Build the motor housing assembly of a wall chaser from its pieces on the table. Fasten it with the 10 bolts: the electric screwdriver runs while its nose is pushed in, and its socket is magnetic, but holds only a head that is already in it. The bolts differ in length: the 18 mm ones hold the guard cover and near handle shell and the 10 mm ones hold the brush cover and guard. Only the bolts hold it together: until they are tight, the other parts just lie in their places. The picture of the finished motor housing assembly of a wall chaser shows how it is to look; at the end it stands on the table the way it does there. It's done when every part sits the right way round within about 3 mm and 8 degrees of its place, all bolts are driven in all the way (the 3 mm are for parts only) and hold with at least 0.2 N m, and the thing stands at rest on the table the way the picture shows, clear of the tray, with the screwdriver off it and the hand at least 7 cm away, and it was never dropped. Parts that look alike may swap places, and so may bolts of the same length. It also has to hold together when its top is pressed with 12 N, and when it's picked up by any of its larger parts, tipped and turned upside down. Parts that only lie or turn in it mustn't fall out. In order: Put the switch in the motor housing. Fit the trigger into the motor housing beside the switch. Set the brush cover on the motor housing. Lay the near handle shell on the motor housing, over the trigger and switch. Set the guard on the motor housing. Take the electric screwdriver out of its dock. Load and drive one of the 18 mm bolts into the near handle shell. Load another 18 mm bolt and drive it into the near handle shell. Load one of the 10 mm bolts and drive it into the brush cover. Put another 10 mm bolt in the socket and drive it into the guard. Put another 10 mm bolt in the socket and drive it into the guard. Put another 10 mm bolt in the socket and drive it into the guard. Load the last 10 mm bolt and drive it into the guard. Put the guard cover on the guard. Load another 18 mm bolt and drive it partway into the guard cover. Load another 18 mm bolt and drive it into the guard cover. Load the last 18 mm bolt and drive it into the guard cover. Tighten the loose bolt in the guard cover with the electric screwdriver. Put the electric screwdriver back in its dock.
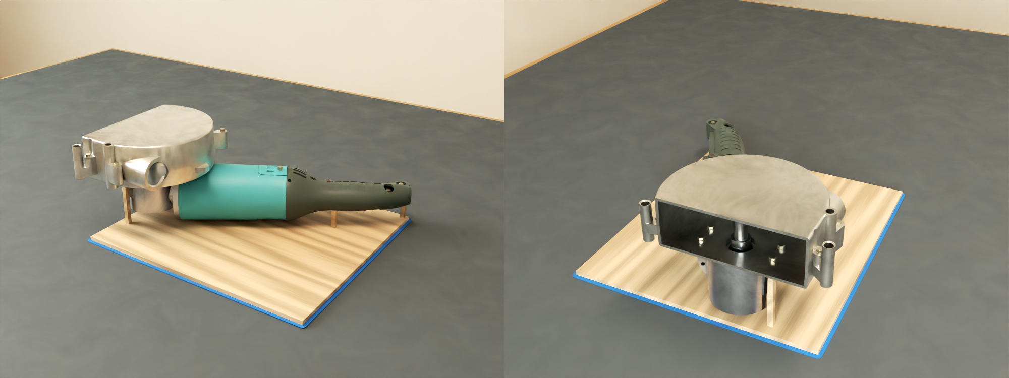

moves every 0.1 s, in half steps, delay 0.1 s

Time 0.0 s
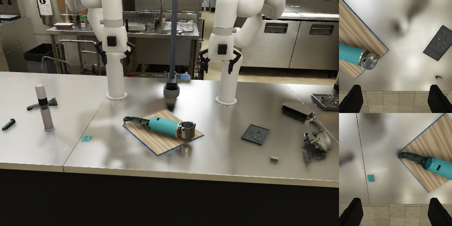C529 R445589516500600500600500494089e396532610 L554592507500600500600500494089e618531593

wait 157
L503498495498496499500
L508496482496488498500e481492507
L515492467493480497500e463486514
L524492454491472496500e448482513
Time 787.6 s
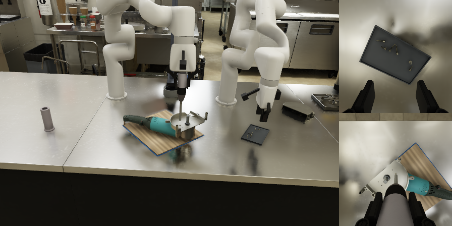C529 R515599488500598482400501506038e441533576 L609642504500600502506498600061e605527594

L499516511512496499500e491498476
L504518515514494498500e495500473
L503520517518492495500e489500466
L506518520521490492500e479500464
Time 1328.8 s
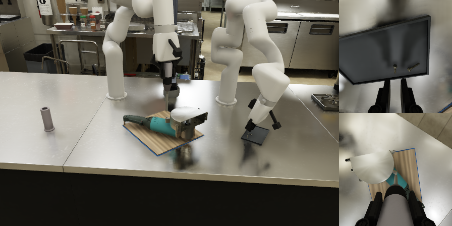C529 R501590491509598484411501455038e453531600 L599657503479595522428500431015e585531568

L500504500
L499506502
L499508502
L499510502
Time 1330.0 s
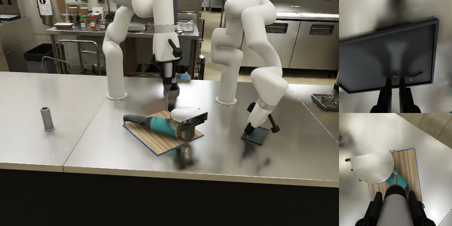C529 R501590491509598484411501455038e453531600 L599661504479595522428500431011e584532564

L500506500
L500504500
L500504500
L500500500
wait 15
L500502500
L500502500500500500494
L500502500500500500494
L500502500500500500494
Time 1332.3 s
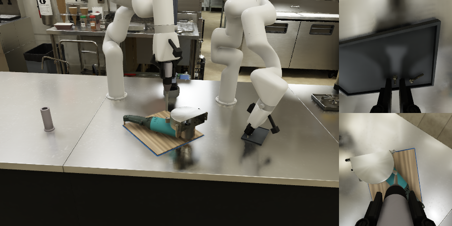C529 R501590491509598484411501455038e453531600 L598662504479595522428500431011e583532564

hold
L500502500500500500494
hold
hold
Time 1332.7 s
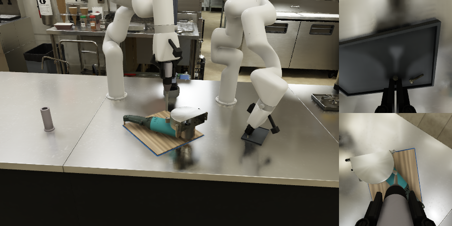C529 R501590491509598484411501455038e453531600 L598662504479595522428500431002e583532563

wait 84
R502496501 L500500500
R509492504 L500496500
R523488508 L499488502
R541482512 L499480502499504502500
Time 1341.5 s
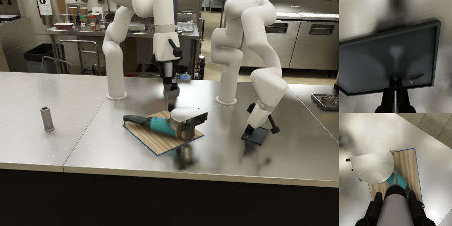C529 R502589492509598484411501455038e453532600 L598662504479595522428500431002e584532564

R556478517 L499476502497508505500
R572478525500502500500 L495476502495512511500
R584482528 L491478505493516515500
R590488529 L489484506492522518500
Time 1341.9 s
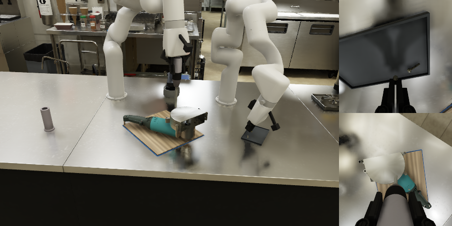C529 R515585496509598484410501456038e459534600 L598657504475595521424494436002e586530569

R590494529e547528498 L487488505491524520500
R589502531 L488494507488526521500
R589510531500502500500 L489496506485526522500
R588520530 L488496507485526522500
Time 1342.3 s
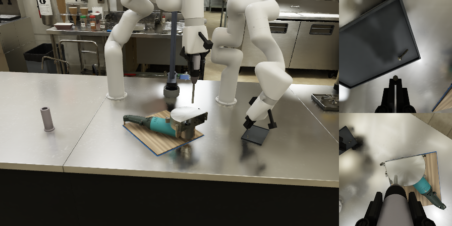C529 R534585502509598484410501456038e469540599 L595655506465592519415478452002e588530570

R584532528 L487496505486526520500
R580538526 L489496506484524519500
R578544523 L488496507484524521500
R569544523 L489496506481524522500
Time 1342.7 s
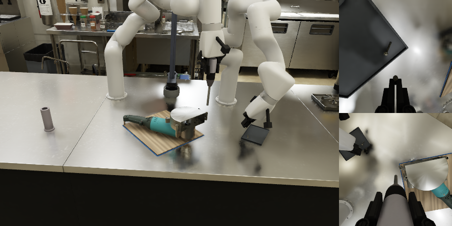C529 R551592508508598484410501457038e477547597 L593654507455588516413461471002e590529571

R554538516498502499500e529532498 L486496507482526520500
R536526512 L488498507482524520500
R523514508 L487496505480522519500
R510504502 L488498507480522519500
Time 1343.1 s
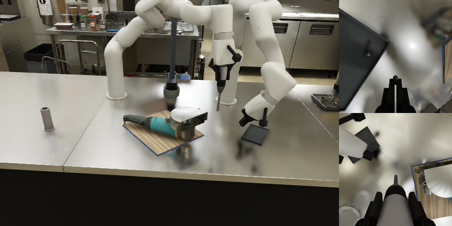C529 R562600511508598483409500458038e481552597 L590653508446583513416446493002e591529570

L486496507478522518500
L490496507477522520500
R500496500 L489496506475522519500
L489494506476520518500
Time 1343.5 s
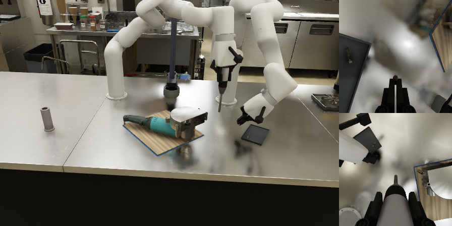C529 R562600512509598483409501458038e481553596 L587652509436576510425435515002e592530570

L488496507476520518500
L489496508474520519500
L488498507475518517500
L488496507475516517500
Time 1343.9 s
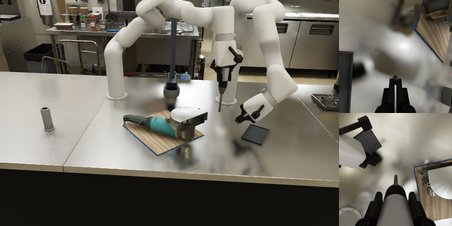C529 R562600512509598483409501458038e482553596 L585651511428569507438432538002e593530569

L488496507475518517500
L487496505472518518500
L488496503472516518500
L489496506471514515500
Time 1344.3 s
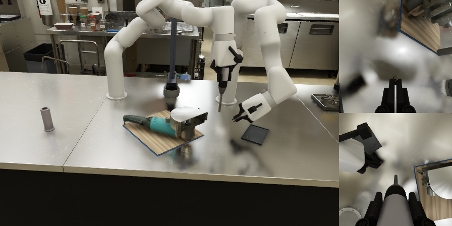C529 R562600512509598483409501458038e482553596 L582651512421561503452435558002e594531567

L488496507471514515500
L488494507471514515500
L488496507470514517500
L490496507468512516500
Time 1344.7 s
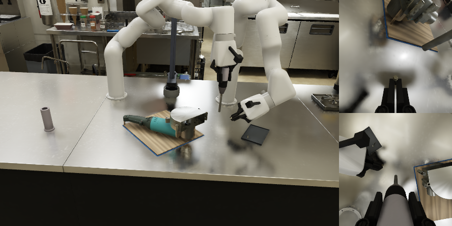C529 R562600512509598483409501458038e482553596 L580650514415552500466444576002e595532565

L488496507469512514500
L484496506473510511500
L478498505477508511500
L470498504482506509500
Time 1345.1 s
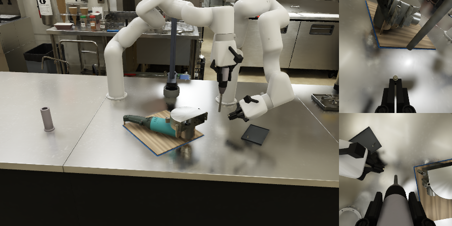C529 R562600512509598483409501458038e482553596 L576649515410544497477459588002e596533562

L462498500486504507500
L458498500
L461500497
L470500497
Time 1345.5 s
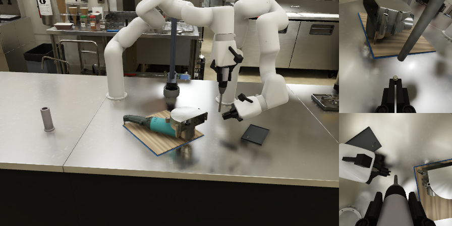C529 R562600512509598483409501458038e482553596 L569649515408539496481466592002e594533563

L479500501
hold
hold
hold
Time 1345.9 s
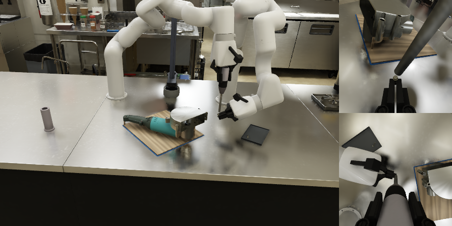C529 R562600512509598483409501458038e482553596 L565649515408540496481465592002e594532564

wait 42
L500496496
L501490494
L501486494
L501488498
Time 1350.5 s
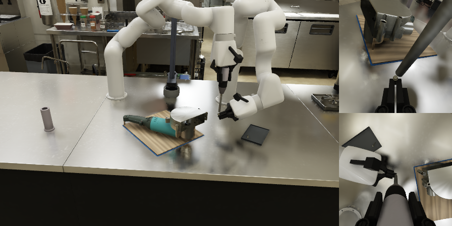C529 R562600512509598483409501458038e482553596 L565647514408540496481465592002e594532565

L500492500
L500492500
hold
hold
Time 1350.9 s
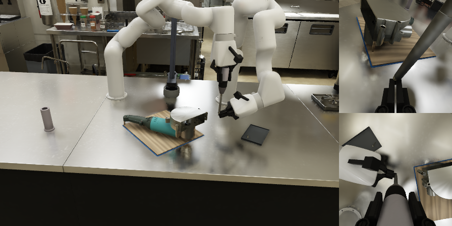C529 R562600512509598483409501458038e482553596 L565645514408540496481466592002e594531567

hold
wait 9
L500498500
L501498503
L499498502492500498500
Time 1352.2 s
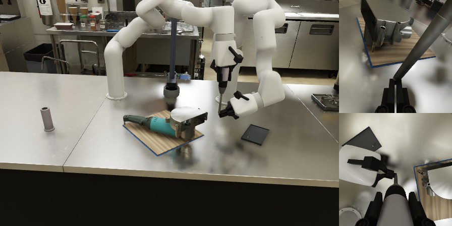C529 R562600512509598483409500458038e482553596 L565645514408540496481465592002e594531567

L500500500482500496500
L499500497474500494500
L501500498471500495500
L501500498471500495500
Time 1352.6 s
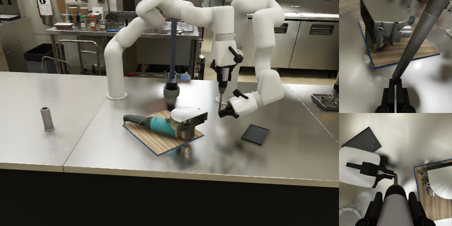C529 R562600512508598483409500458038e482553596 L565645514409541490480479596002e594530570

L501500498472500494500
L501500498480500495500
hold
R500496500500500500500
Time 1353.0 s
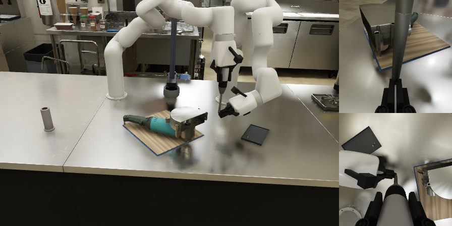C529 R562600512508598483409501458038e482553596 L566645514411542484480496598002e594529573

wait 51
R500498500
L498502499500500500514
L498502499500500500505
hold
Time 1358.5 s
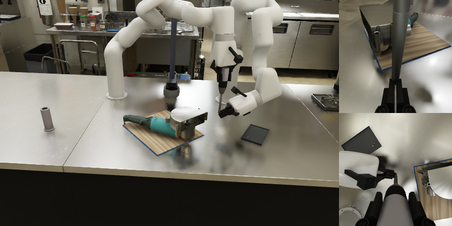C529 R562600512508598483409500458038e482553596 L565646513411542484480496598003e594529573

hold
hold
R499498502
L503498499
L509496500
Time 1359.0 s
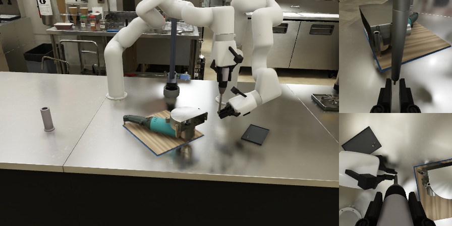C529 R562600512508598483409501458038e482553596 L565646514411542484480495598011e594529573

L517492501
L529488505
R498496499 L538484504501500498504
R489488499500504500500 L539484501503498493500
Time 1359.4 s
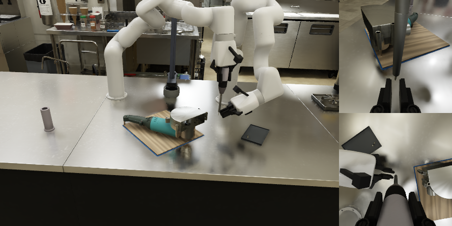C529 R562600512508598483409501458038e481553596 L570644514411542483480496598011e595528575

R479478497500508500500 L537488495506496487500
R469464496500512500500 L531496490510494483500
R458456496502514501500 L527504484513492477500
R450448494502516501500 L520508481514490474500
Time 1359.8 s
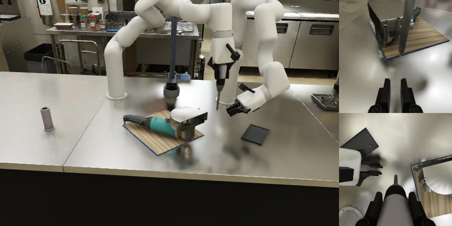C529 R557595511507598483407501463038e479549598 L577642513416551483476493597015e595527582

R441442490500520500500 L519510478516488470500
R440454492500522500500e477478516 L520510476516486470500
R439468494500522500500 L518510475514486469500
R445488494502518501500 L520510476513486468500
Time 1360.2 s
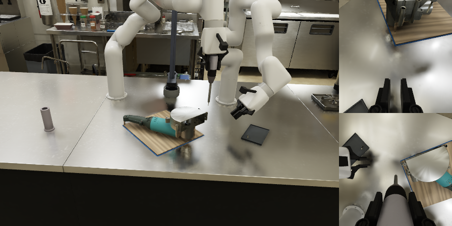C529 R545585509505598482403501477038e473544601 L582644508430569483465488593015e594526587

R451504492500516500500 L519510478513486468500
R467520496500512500500 L519510478513484468500
R484526501499506502500 L517510477512484470500
R493522501 L518510475510484469500
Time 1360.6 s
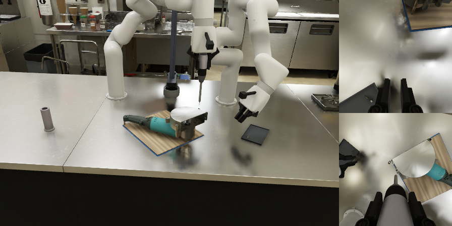C529 R537587508504598482401501487038e470541604 L586646503449584483453488587015e593526589

R496516498500502500500 L520510476510484469500
L520510476510482469500
R499502502 L519512478507482470500
L516514481506486474500
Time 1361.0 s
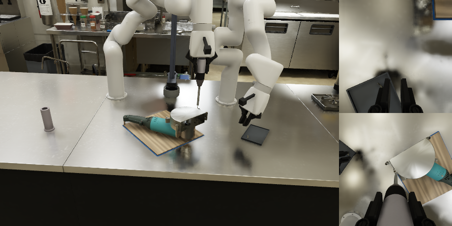C529 R536591508503598482401501489038e470541605 L590648498470594485440494580015e591526586

L512520484506488478500
L510524489504492486500
L504526495502496492500
L504522500500498496500
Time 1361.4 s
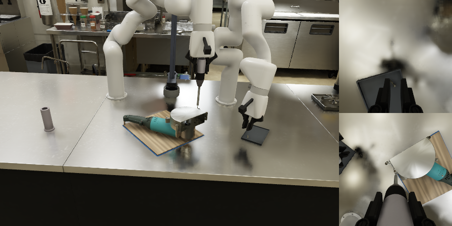C529 R536591508503598482401501489038e470541605 L592652495483598486434499575015e590527581

L499518502
hold
L499504502
hold
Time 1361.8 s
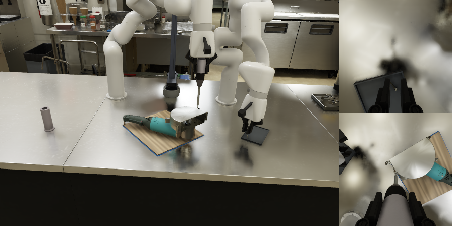C529 R536591508503598482401501489038e470541605 L592655495485598486434500575015e590527579

hold
hold
hold
hold
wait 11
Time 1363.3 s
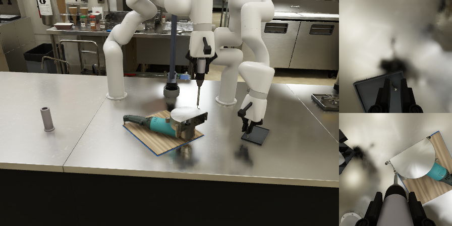C529 R536591508503598482401501489038e470541605 L592655495485598486434500575015e590527579

hold
hold
hold
hold
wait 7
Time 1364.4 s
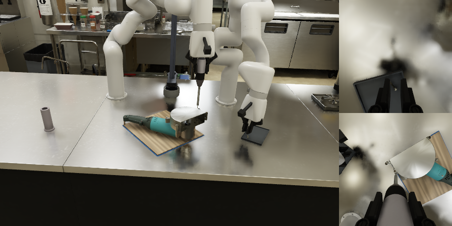C529 R536591508503598482401501489038e470541605 L592655495485598486434500575015e590527579

hold
hold
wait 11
R503500499
R503502499
